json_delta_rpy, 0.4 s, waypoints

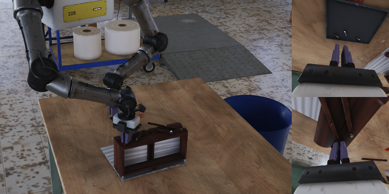R 499 -58 182, 0 0 -100, 88 48 0, 6. L 110 123 62, 0 0 -100, 100 -2 0, 10. Base. Camera 1778 -906 1174, -71 52 -46, 58 81 2

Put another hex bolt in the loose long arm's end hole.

{"right": {"position": {"x": 6.5, "y": -0.1, "z": -1.0}, "rotation": {"roll": 0.1, "pitch": -0.1, "yaw": -38.8}, "grip": 0.00}, "left": {"position": {"x": 0.4, "y": 0.1, "z": -0.1}}, "base": {"forward": 0.1, "left": 0.2, "turn_left": 0.0}}
